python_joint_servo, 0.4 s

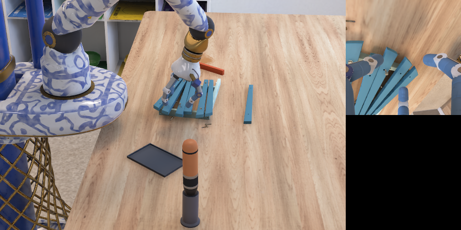R joints 29 44 50 119 -32 53 -131, 375 86 83, -31 4 -95, -94 13 31, 70, tips 0 -43 146, 37 22 146, -37 22 146. Torso joints 521. Base. Camera 485 -1508 903, -6 87 -48, 100 7 0
arm.servo_j([0.511, 0.768, 0.870, 2.075, -0.560, 0.919, -2.287])
arm.gripper.move(0.070)
arm.move_thumb(0.000, -0.043, 0.146)
arm.move_index(0.037, 0.022, 0.146)
arm.move_middle(-0.037, 0.022, 0.146)
torso.move(0.521)
base.move(0.000, 0.000, 0.000)

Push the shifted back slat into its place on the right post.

arm.servo_j([0.485, 0.806, 0.833, 2.074, -0.595, 0.882, -2.269])
arm.gripper.move(0.071)
arm.move_index(0.038, 0.022, 0.146)
arm.move_middle(-0.037, 0.022, 0.147)
